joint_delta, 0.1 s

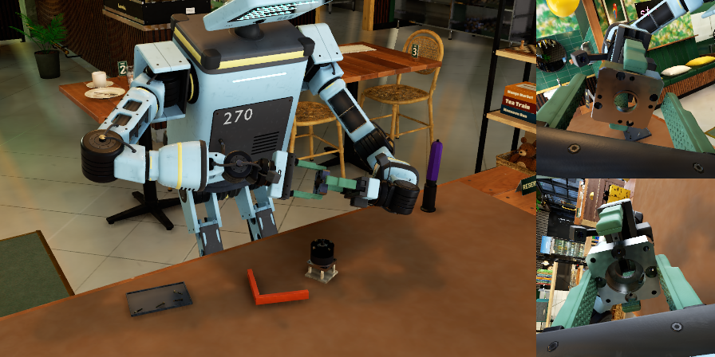R joints 88 51 -89 120 37 -10 95, 472 -29 265, 40 88 -25, 36 -41 -84, 60. L joints 64 13 -44 63 142 -84 -119, 478 -15 265, -41 -88 25, -84 25 -48, 80. Torso joints 465. Camera 1559 -826 870, -78 47 -40, 52 86 -1

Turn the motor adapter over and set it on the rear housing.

R502504499503501502500490 L502500502493501494498500
